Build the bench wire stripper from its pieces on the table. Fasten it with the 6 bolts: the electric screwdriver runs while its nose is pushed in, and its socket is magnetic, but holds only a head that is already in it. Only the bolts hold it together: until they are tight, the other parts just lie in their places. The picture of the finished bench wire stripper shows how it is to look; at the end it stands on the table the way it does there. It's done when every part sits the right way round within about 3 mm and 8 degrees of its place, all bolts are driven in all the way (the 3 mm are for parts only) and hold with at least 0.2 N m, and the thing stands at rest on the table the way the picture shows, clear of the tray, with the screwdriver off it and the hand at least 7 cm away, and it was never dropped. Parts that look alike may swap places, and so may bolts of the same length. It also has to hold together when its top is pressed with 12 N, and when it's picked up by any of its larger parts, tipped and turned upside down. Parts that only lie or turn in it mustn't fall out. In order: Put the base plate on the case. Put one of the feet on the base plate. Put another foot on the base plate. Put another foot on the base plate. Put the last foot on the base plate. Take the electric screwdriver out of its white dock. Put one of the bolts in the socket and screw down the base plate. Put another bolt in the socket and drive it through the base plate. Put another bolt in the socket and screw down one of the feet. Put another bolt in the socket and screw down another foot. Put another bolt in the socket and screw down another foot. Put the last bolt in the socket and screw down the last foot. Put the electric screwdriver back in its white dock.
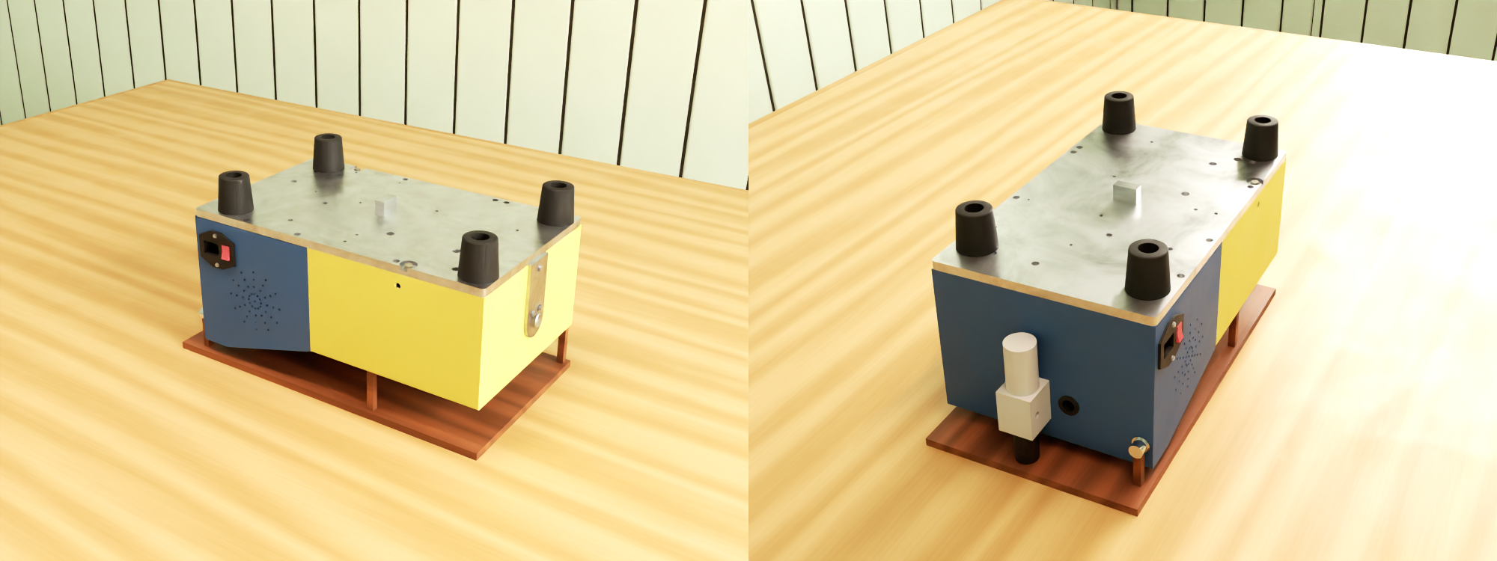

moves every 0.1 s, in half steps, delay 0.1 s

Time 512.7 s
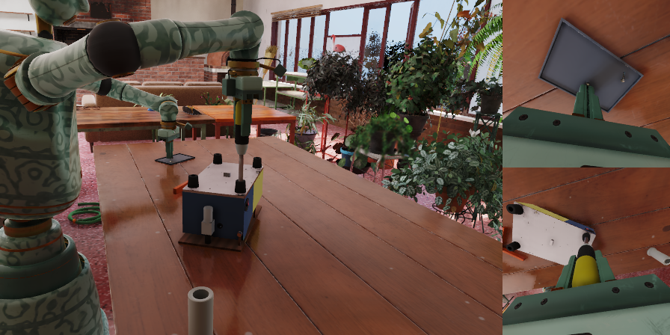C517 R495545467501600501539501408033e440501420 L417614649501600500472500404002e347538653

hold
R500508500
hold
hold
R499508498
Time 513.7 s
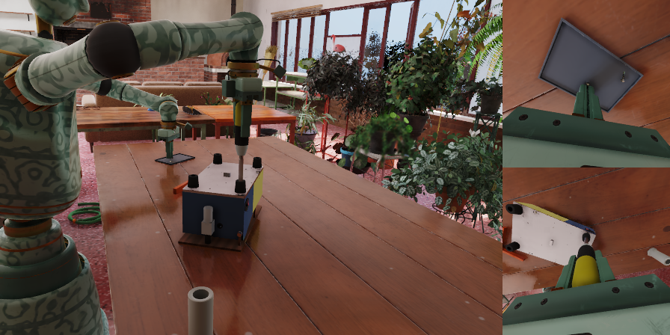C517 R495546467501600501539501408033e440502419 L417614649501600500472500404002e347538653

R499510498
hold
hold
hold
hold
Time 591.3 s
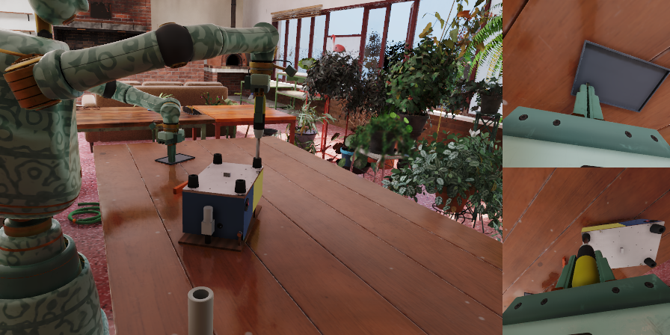C517 R507547520500600500488500401033e456498470 L422613633500600499551500586002e354540651

R499474498 L510466484494520497500
R498458501 L512470476490530494500
R493456504500494500500 L516478465488540490500
R485464510500486500500 L520486460486548487500
R476474519500474500500 L523490457485552485500
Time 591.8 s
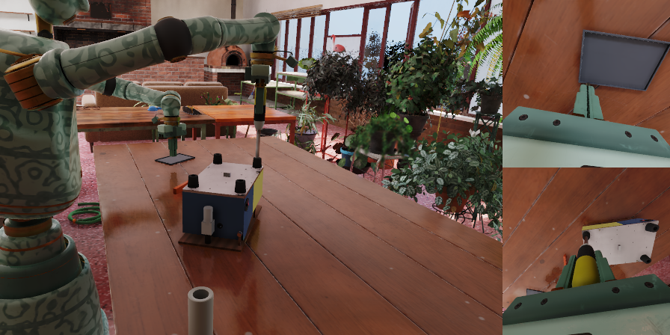C517 R507539521500600500491500400033e454494472 L426605627505599491572503570002e354538651

R463484528500462500500 L521492458485552483500
R452490534500452500500 L519492459485552481500
R445494537500444500500 L519490459487552480500
R444496540501442502500 L520490456488550477500
R445496542501442502500 L522490455490550476500
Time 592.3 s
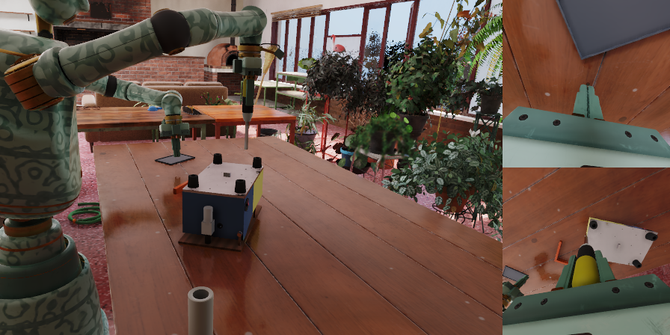C517 R497536528500600500526500403033e453491471 L431603617512596476594496533002e355539651

R445496542503440501500 L521490458491548473500
R442498541502440499500 L521488458492548472500
R442498541500442500500 L521490458492548471500
R443496543500442500500 L521490458493548470500
R445496542501442502500 L522490459492546468500
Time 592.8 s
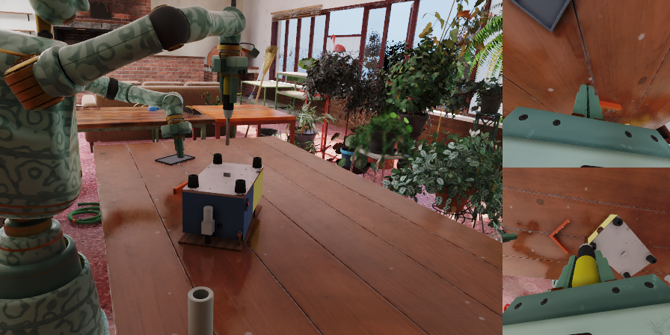C517 R483536539500600501572501431033e452489473 L437601606520590461596474490002e357542650

R444498540501442502500 L522488459494544467500
R447502537500446500500 L522488459495544464500
R456508532500452500500 L521488458496544462500
R467516524501464502500 L519490459496542462500
R479522516501478502500 L521490458498540461500
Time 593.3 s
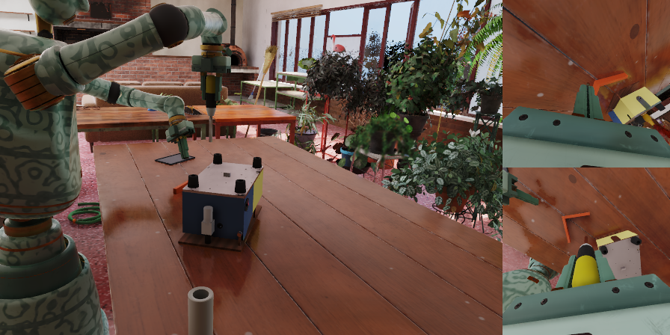C517 R469537549500600500596501474033e450488479 L443598595528580447572446456002e359546648

R488520508502490499500 L521488458499538460500
R495514503502496499500 L522488459499538458500
R497508499 L520488460498536456500
L519488459499534455500
L519486459501534454500
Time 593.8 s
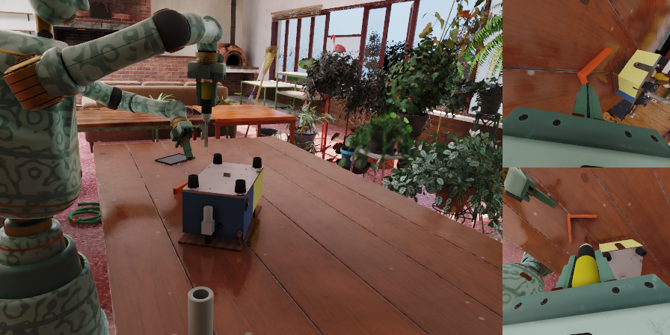C517 R466542552499600501599501485033e451490480 L449595585534568435529426439002e362551644

L519486459503532453500
L519488459502530452500
L520488460502530452500
L520488460502528452500
L520488460503526449500
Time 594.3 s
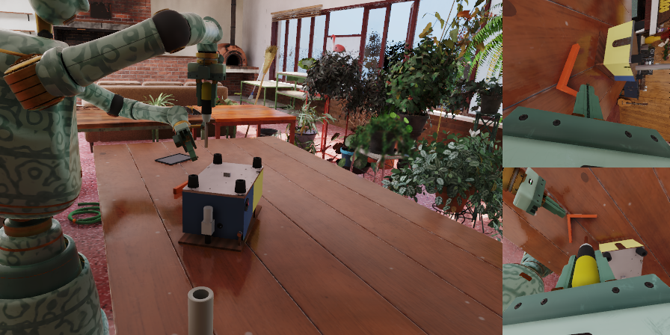C517 R466542552499600501599501484033e452490480 L454592574540553425478426436002e364558640

L519486459505524448500
L519486459505522448500
L520486460504520446500
L520488460504518446500
L520488460505516445500
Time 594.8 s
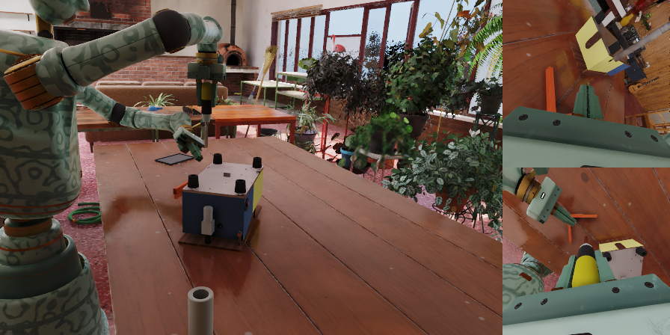C517 R466542552499600501599501484033e452490480 L460589563543536417435449444002e368566633

L520486460505514445500
L519488463505512448500
L515488468506510454500
L511490474506506463500
L507492483502504474500
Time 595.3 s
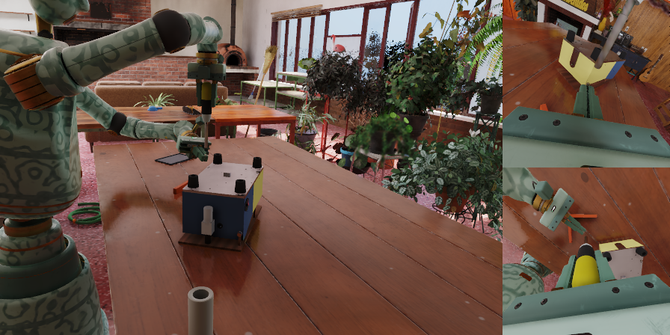C517 R466542552499600501599501484033e452490480 L465586554546519413413488452002e371573623

L503496489501502484500
hold
hold
L498498501
hold
hold
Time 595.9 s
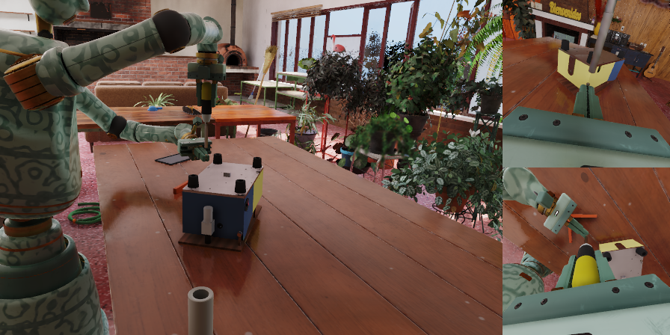C517 R466542552499600501599501484033e452490480 L466585551547514413412500453002e371576620

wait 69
R499500498
R499506498
R499512498
R498516501
R498514501
R499510498
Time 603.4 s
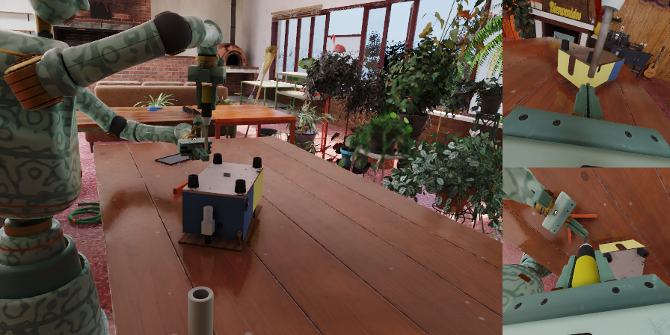C517 R466545552499600501599501484033e452492480 L466585551546515413412500453002e371575620

R499506498
R499504498
R498502501
R498500501
R497500499
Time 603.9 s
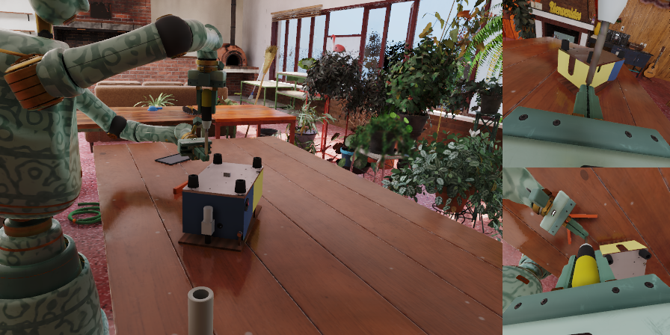C517 R466548552499600501599501484033e453493480 L466585551546515413412500453002e371575620

hold
R500498500500506500500
R500498500500512500500
R498498501500514500500
R498498501500514500500
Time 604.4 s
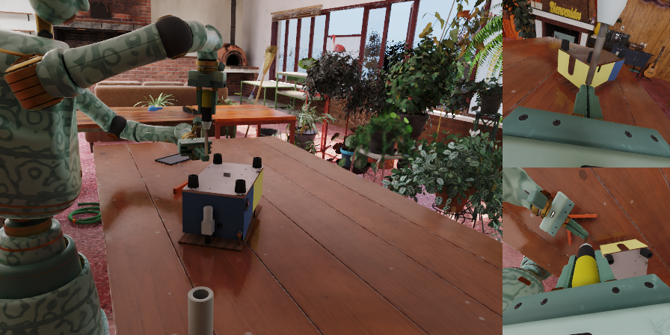C517 R466548552499600501598501480033e453494480 L466585551547515413412500453002e371575620

R497498499500514500500
R497498499500514500500
R496498497500514500500
R498498496500514500500
R498500496500514500500 L500496500
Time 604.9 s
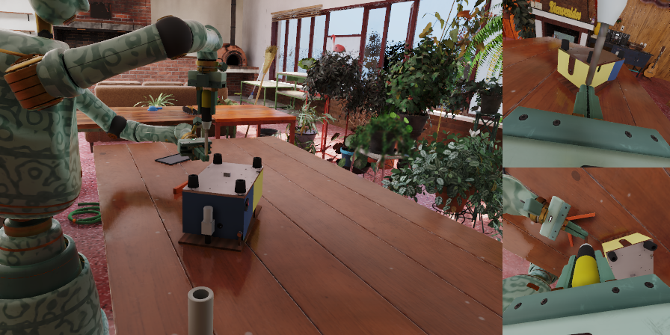C517 R466548552499600501594501467033e453494479 L466585551546515413412500453002e371575620

R501500497500518500500
R500500500498542501500
R498500501498570501500
R496500500500584500500
R497500499500588500500
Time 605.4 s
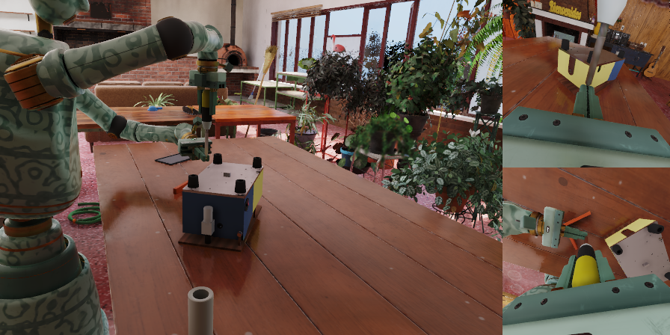C517 R467548552499600501579502439033e453494480 L466585551546515413412500453002e371575620

R497500499500588500500
R497500499500588500500
R497498499500588500500
R499498498501590502500
R499498498500590500500
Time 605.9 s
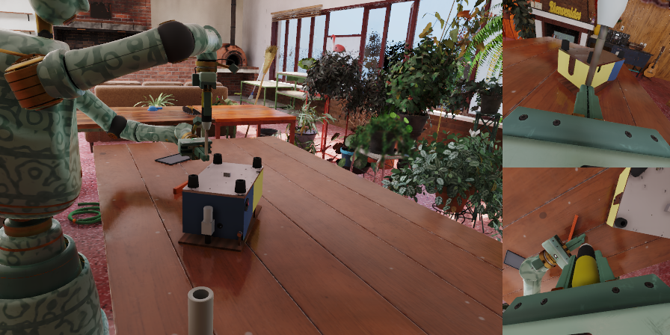C517 R466548551500600501512501401033e454496479 L466585552546515413412500453001e371575620

R497500499498588501500
R497500499498588501500
R497498499500586500500
R497500499500556500500
R497500499501522502500
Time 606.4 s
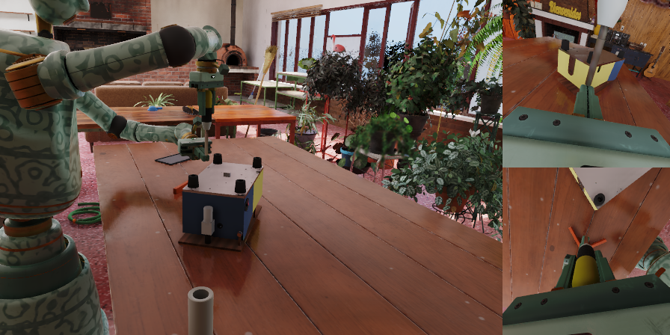C517 R466549551501600501432501426033e455499479 L466585551546515413412500453002e371575620

hold
hold
hold
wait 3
L499498498500500500514
L499498498500500500509
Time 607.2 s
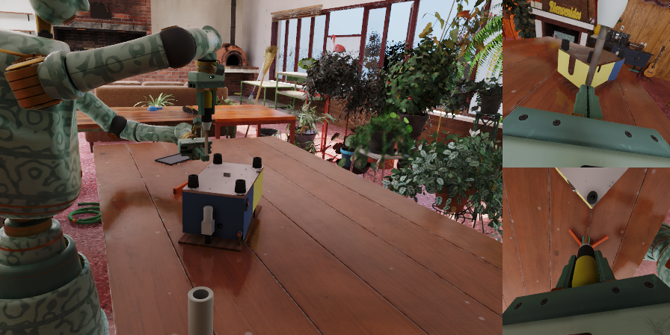C517 R466549551501600501430501429033e455499479 L466585552546515413412500453002e371575620

hold
hold
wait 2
R500494500
R500490500
R500484500
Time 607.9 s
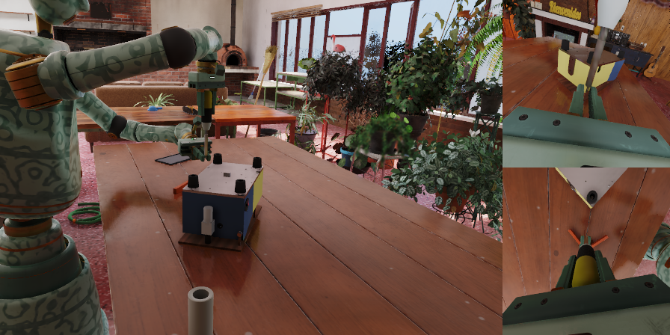C517 R466549551500600501430501429033e455499479 L466585551546515413412500453011e371575620

R497476499
R497472499
R499476498
R499482498
hold
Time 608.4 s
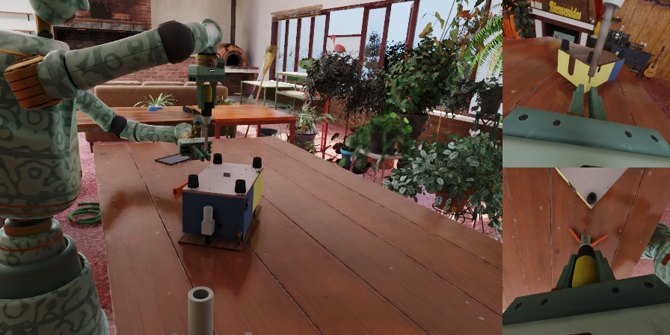C517 R466544551500600501430501429033e454496480 L466585551546515413412500453011e371575620

hold
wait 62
R497496499 L498498501
R490492494 L494500505501500502500
R479488486499496498500 L490498512502500504500
R459482474499492498500 L480492522507500510500
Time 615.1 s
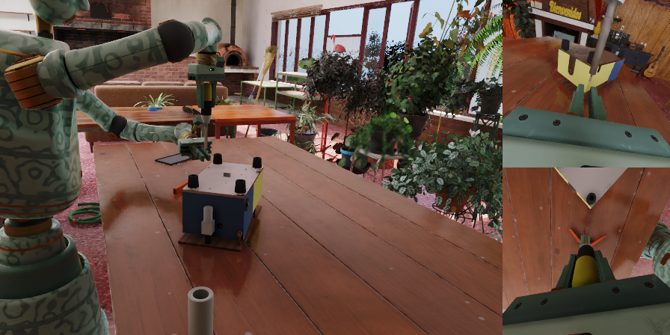C517 R466543551500600501430501429033e454496479 L466585552546515413412500453011e371575620

R443476464498490501500 L467484533515498519500
R432470456498488501500 L455474544525496530500
R430470455498488501500 L447464550528494537500
R440476461498488501500 L441458555533490542500
R456482471498492501500 L438458559536488544500
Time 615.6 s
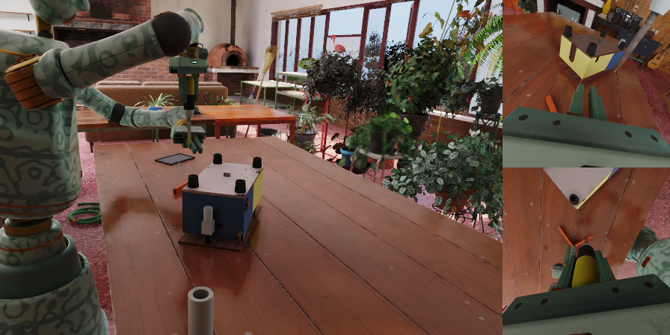C517 R452537542501600500436501423033e453492470 L457581561544537418414489450011e367563635

R475488482498496501500 L436456560536486544500
R487492493500498500500 L436454560538486543500
L436452560540484542500
R497496499 L436450563539482541500
L434450564540480538500
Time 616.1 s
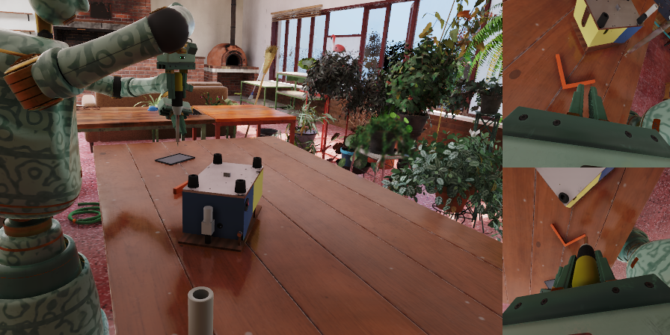C517 R446535538501600500440500420033e453490467 L441569577531575442429478433011e364538648

L433450562542478537500
L433448562543476536500
L435446561543476534500
L440450554540478529500
L450456546535482525500
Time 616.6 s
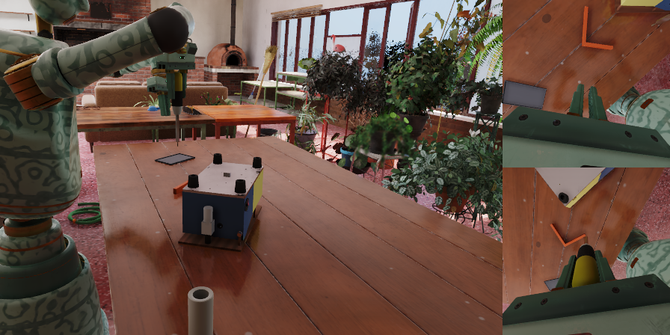C517 R446535537500600500440500420033e453490466 L424556593512597478451487414011e363517650

L464468535527488518500
L477478521517492511500
L487490509510496506500
hold
hold
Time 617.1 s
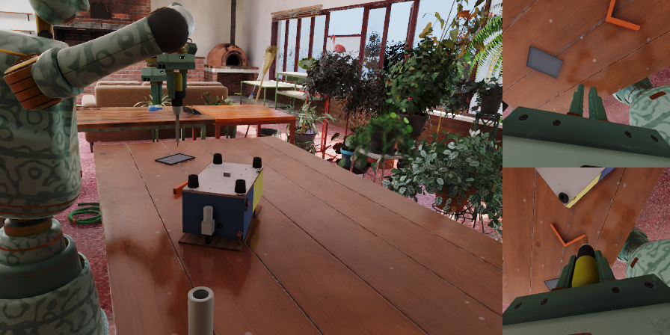C517 R446535537500600500440500420033e453490466 L416549601501600499462499407011e362507649

hold
hold
B500498497
B498491486
B494479469
B491468453
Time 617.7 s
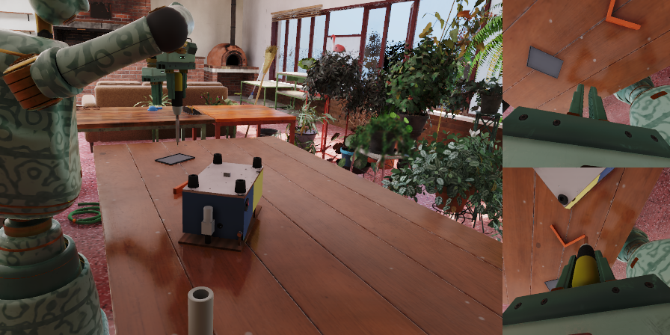C517 R446535535501600499439500421033e452490463 L417550599500600499461499408011e365506647

B488460441
B487457435
B487457436
B489462443
B491470455
